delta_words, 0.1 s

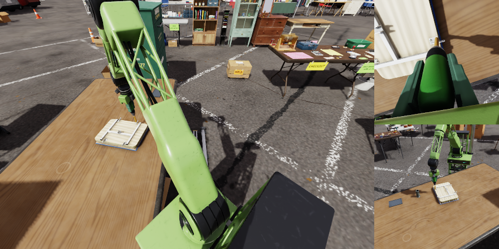R -386 623 773, 0 100 0, 20 0 98, 33. Base. Camera 790, 0 71 71, 100 0 0

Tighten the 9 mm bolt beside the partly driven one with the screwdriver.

R down 3 away 1 tipaway 0 close 32
